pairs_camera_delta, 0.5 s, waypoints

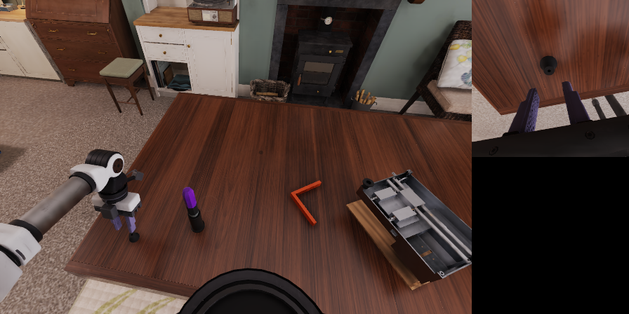R -329 206 649, -5 85 52, 98 13 -12, 34. Base. Head 10 48. Camera 702, 0 -67 -74

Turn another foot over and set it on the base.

position x=+3 y=+20 z=+34 rotation rx=-27.1 ry=-3.2 rz=+3.4 | base forward=+0 left=+0 turn_left=+0.0
